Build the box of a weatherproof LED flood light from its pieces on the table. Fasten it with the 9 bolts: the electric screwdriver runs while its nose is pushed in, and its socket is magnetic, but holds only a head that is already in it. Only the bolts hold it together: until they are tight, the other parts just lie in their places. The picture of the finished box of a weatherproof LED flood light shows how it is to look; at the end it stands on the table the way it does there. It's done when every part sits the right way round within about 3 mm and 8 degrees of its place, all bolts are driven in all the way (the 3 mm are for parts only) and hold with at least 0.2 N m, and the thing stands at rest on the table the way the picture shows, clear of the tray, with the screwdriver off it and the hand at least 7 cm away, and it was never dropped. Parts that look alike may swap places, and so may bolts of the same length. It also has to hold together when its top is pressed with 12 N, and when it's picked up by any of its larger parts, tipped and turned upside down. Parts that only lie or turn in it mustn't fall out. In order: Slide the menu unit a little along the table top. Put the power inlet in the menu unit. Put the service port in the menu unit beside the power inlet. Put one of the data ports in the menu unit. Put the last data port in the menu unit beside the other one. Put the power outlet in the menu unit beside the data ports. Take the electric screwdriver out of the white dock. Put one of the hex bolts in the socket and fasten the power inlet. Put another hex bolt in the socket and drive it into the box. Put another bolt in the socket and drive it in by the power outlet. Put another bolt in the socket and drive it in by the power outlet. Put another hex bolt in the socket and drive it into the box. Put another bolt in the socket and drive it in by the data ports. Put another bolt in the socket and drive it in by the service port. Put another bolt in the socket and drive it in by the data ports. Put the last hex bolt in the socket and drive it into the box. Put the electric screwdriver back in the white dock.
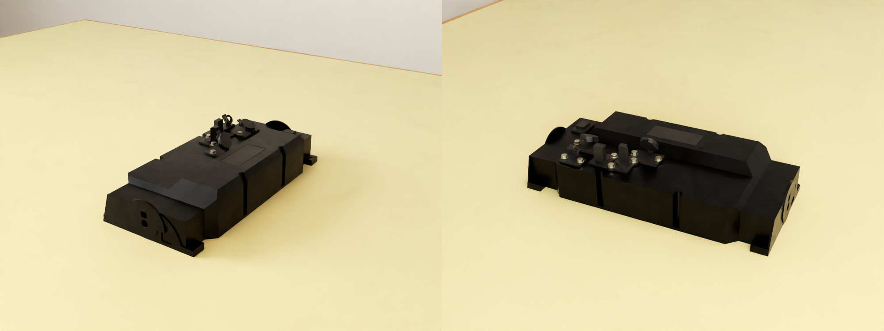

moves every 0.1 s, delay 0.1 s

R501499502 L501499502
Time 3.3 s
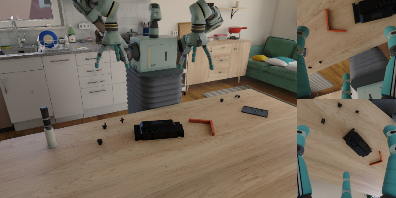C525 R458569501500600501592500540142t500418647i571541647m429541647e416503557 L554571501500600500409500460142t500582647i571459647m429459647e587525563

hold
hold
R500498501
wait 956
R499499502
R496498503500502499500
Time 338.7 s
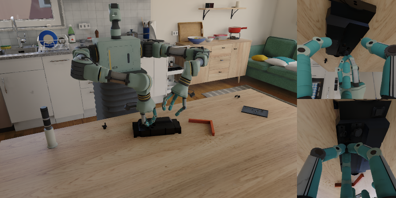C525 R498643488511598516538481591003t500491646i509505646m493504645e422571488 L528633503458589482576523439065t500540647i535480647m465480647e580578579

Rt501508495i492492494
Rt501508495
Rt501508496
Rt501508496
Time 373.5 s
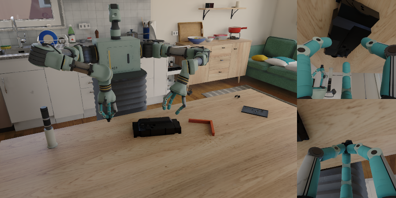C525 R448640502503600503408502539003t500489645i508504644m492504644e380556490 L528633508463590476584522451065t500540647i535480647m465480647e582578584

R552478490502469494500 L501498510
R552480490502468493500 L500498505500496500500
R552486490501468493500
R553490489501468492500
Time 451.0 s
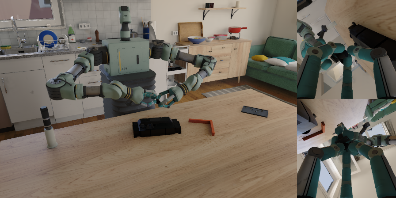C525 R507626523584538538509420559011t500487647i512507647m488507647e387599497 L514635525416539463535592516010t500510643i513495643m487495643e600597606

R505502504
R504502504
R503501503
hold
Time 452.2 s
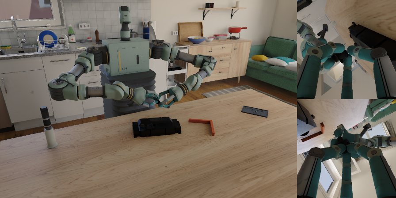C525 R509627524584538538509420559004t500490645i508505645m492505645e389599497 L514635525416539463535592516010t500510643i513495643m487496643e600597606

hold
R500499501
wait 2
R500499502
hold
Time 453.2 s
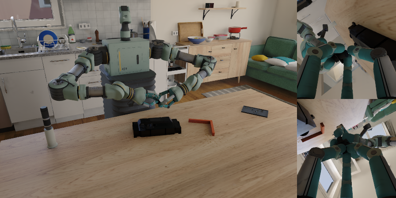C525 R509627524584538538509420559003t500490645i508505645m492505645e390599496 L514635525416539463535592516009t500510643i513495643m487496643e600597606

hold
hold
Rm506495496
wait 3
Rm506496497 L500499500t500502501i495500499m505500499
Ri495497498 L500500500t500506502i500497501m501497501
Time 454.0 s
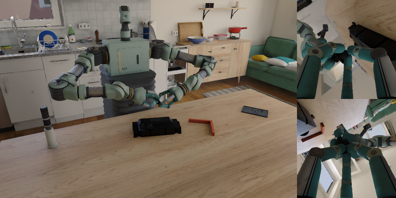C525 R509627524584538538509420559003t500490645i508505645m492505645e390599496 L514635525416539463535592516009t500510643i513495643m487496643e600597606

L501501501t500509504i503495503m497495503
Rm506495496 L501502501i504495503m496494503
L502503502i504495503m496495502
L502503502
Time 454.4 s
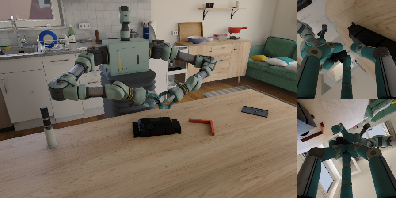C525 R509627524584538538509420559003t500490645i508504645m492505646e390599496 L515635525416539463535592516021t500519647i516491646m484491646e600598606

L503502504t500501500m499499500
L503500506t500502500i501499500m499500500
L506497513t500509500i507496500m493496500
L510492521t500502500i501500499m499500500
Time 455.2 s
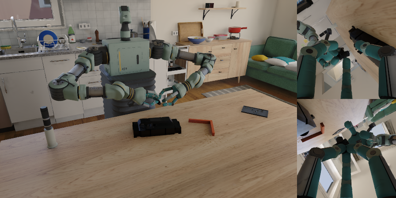C525 R509627524584538538509420559003t500490645i508504645m492504645e390599496 L521633536416539463535592516040t500529647i524486647m476486647e602595617

L504494513
hold
hold
hold
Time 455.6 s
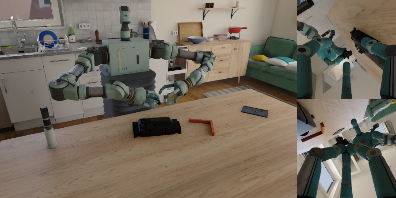C525 R509627524584538538509420559003t500490646i508504645m492504645e390599496 L523631540416539463535592516065t500541647i535480647m465480647e603593623

hold
hold
Rm505496497
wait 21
R499498500498499501500 L500498499499500498500t500499500i499501500m501500500
R499499497495497502500 L502498494497502494500
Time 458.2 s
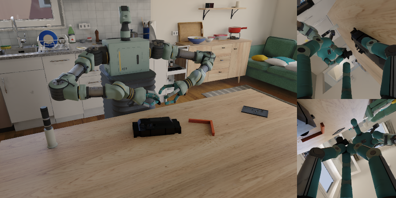C525 R509627524584538538509420559003t500490645i508504645m492505646e390599496 L523631540416539463535592516066t500541647i535479647m464480647e603593623

R498499492490492504500 L505498487493505488500
R497501486483486507500 L508499478489510479500
R496501480477480509500 L512499470485515471500
R496501475475475510500i495498497 L515498463482520466500
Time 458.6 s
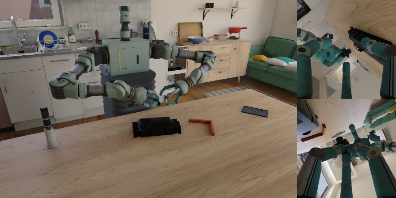C525 R509628522579546540508427568003t500490645i508504645m492505646e392596495 L524631536419546464547588508064t500540647i535480647m465480647e603591619

R495501473475472510500 L516498461482523464500
R495501473477469510500 L516498460483526464500
R495502473479466510500 L515499461486528464500
R496503473481464509500 L515499461488529466500e479466442
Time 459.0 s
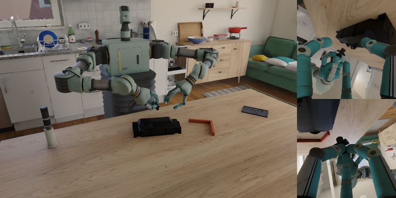C525 R507629513559566546490450586003t500490645i508504645m492505646e402586492 L530632523434570472575561475064t500540647i534480647m465480647e601583602

R496503473484463509500 L513499465491527471500
R495502473487462508500 L510499473494521478500
R495502475490463508500 L506499483497514485500
R496506479494466507500 L502499493498507492500
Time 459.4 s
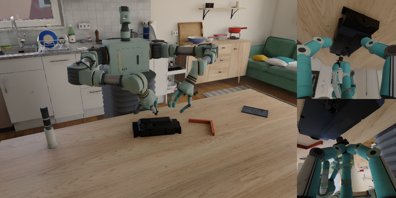C525 R505631503530581551457464583003t500490645i507504645m492505646e419577491 L536633511454587480578529444064t500540647i534480647m465480647e594573585

R498511485496471505500 L500499498
R499517492498480504500
R500520496499489502500 L499498501500500500500
R499518500
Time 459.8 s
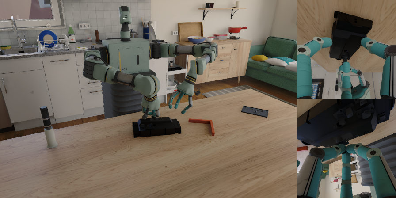C525 R504635496506585552433464565002t500490645i507504645m492504646e436573494 L537633509459589482576522439064t500540647i534480647m465480647e593570582

R498512501
R498505502499499500500i496497498
R498502501
hold
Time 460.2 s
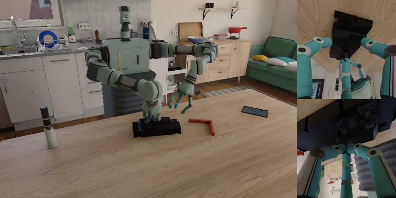C525 R504640496503585553431463563002t500490645i507504645m492504646e439576494 L537633509459589482576523439064t500540647i534480647m465480647e593570582

R499499501
hold
hold
hold
Ri496498498
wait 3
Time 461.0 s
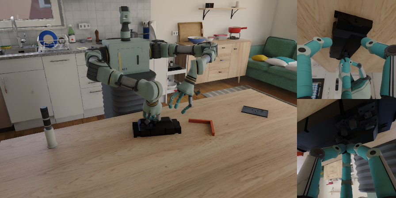C525 R504640496502585552431464562003t500490645i508504645m492505646e439575494 L537633509459589482576523439064t500540647i534480647m465480647e593570582

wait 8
Rt499505497
Rt499505497
Rt499505497
Rt499505498
Rt499505498m506495496
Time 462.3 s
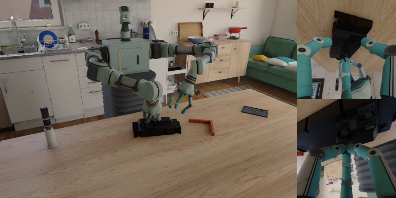C525 R504640496502585552431464562002t500490645i508504645m492505646e439575494 L537633509459589482576523439064t500540647i534480647m465480647e593570582

Rt499505498
Rt499505497
Rt499505497i497497498
Rt499505497
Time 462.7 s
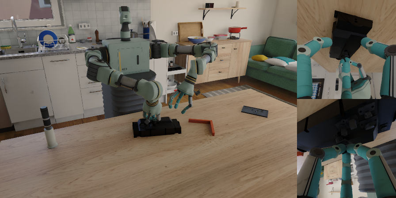C525 R504640496502585552431464562002t500490645i508504645m492504645e439575494 L537633509459589482576523439064t500540647i534480647m465480647e593570582

Rt499505498
Rt499505498
Rt499505498i496498498
Rt499505497
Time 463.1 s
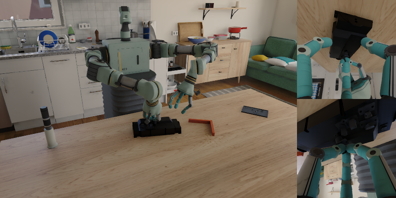C525 R504640496502585552431464562002t500490645i508504645m492504645e439575494 L537633509459589482576523439064t500540647i534480647m465480647e593570582

Rt499505497
Rt499505497
Rt499505498
Rt499505498
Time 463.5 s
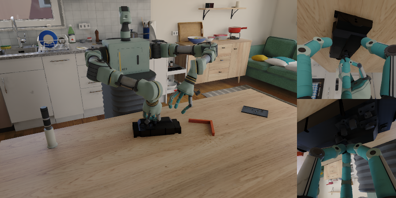C525 R504640496502585552431464562002t500490645i508504645m492504645e439575494 L537633509459589482576523439064t500540647i534480647m465480647e593570582

Rt499505498
Rt499505497
Rt499505497
Rt499505497i497498498
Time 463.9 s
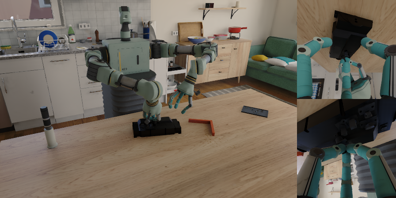C525 R504640496502585552431464562002t500490645i508504645m492504645e439575494 L537633509459589482576523439064t500540647i534480647m465480647e593570582

Rt499505498
Rt499505498
Rt499505498
Rt499505497
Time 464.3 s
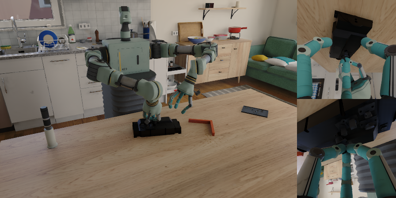C525 R504640496502585552431464562002t500490645i508504645m492504645e439575494 L537633509459589482576523439064t500540647i534480647m465480647e593570582

Rt499505497
Rt499505497
Rt499505498
Rt499505498
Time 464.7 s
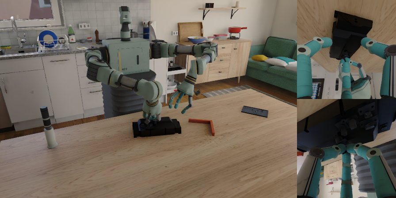C525 R504640496502585552431464562002t500490645i508504645m492504645e439575494 L537633509459589482576523439064t500540647i534480647m465480647e593570582

Rt499505498
Rt499505497
Rt499505497
Rt499505497
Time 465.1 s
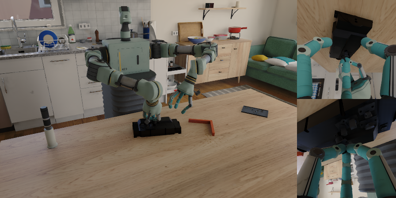C525 R504640496502585552431464562002t500490645i508504645m492504645e439575494 L537633509459589482576523439064t500540647i534480647m465480647e593570582

Rt499505498
Rt499505498
Rt499505498
Rt499505497
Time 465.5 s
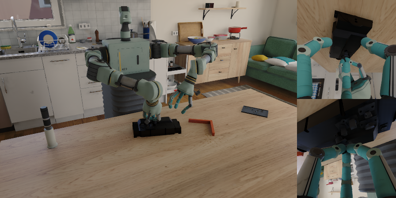C525 R504640496502585552431464562002t500490645i508504645m492504645e439575494 L537633509459589482576523439064t500540647i534480647m465480647e593570582

Rt499505497
Rt499505497
Rt499505498
Rt499505498
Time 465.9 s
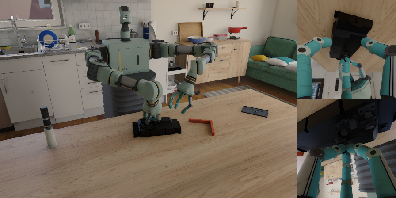C525 R504640496502585552431464562002t500490645i508504645m492504645e439575494 L537633509459589482576523439064t500540647i534480647m465480647e593570582

Rt499505498
Rt499505498
Rt499505497
Rt499505497
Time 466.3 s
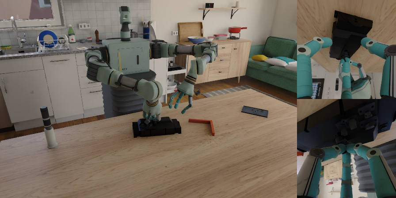C525 R504640496502585552431464562002t500490645i508504645m492504645e439575494 L537633509459589482576523439064t500540647i534480647m465480647e593570582

Rt499505497
Rt499505498
Rt499505498
Rt499505498
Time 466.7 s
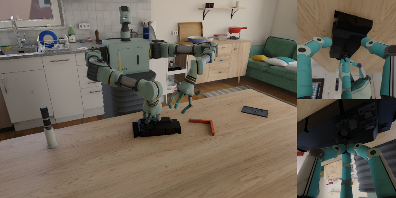C525 R504640496502585552431464562002t500490645i508504645m492504645e439575494 L537633509459589482576523439064t500540647i534480647m465480647e593570582

Rt499505497
Rt499505497
Rt499505497
Rt499505498
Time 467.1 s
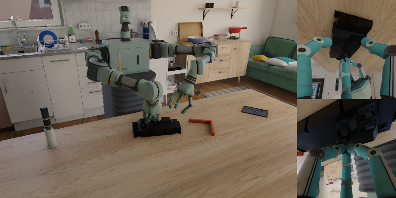C525 R504640496502585552431464562002t500490645i508504645m492504645e439575494 L537633509459589482576523439064t500540647i534480647m465480647e593570582

Rt499505498
Rt499505498
Rt499505498
Rt499505497
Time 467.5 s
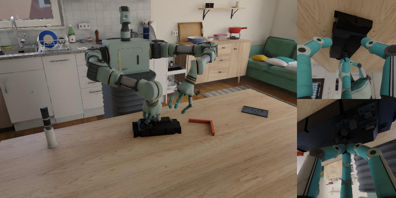C525 R504640496502585552431464562002t500490645i508504645m492504645e439575494 L537633509459589482576523439064t500540647i534480647m465480647e593570582

Rt499505497
Rt499505497
Rt499505498
Rt499505498
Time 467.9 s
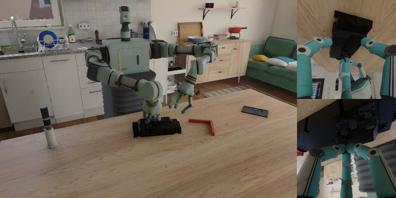C525 R504640496502585552431464562002t500490645i508504645m492504645e439575494 L537633509459589482576523439064t500540647i534480647m465480647e593570582

Rt499505498
Rt499505497
Rt499505497i496499498
Rt499505497
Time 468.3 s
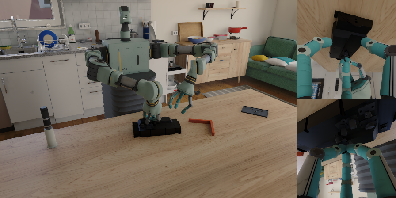C525 R504640496502585552431464562002t500490645i508504645m492504645e439575494 L537633509459589482576523439064t500540647i534480647m465480647e593570582

Rt499505498
Rt499505498
Rt499505498
Rt499505498
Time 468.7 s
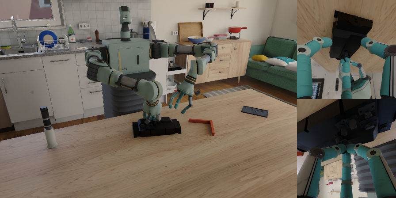C525 R504640496502585552431464562002t500490645i507504645m492504645e439575494 L537633509459589482576523439064t500540647i534480647m465480647e593570582

Rt499505498
Rt499505497i497498498
Rt499505497
Rt499505497
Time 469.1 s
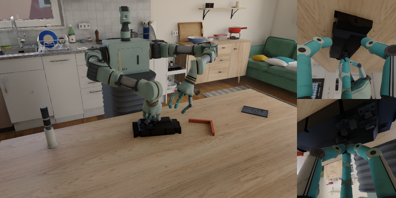C525 R504640496502585552431464562002t500490645i507504645m492504645e439575494 L537633509459589482576523439064t500540647i534480647m465480647e593570582

Rt499505498
Rt499505498
Rt499505498
Rt499505498
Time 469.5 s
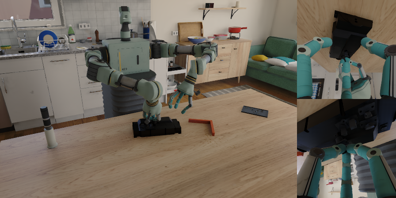C525 R504640496502585552431464562002t500490645i508504645m492504645e439575494 L537633509459589482576523439064t500540647i534480647m465480647e593570582

R499500501501500500500
R499501501
R499503501501499501500t499505497
R499503502501499502500t499505497
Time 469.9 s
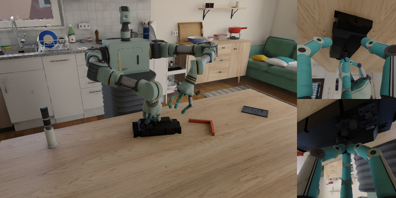C525 R504641496502585553431463562002t500490646i508504645m492504645e439576494 L537633509459589482576523439064t500540647i534480647m465480647e593570582

R499503501501499503500t499505497
R498502501501499502500t499505498
R498501500501499501500t499505498
Rt499505498i497498499
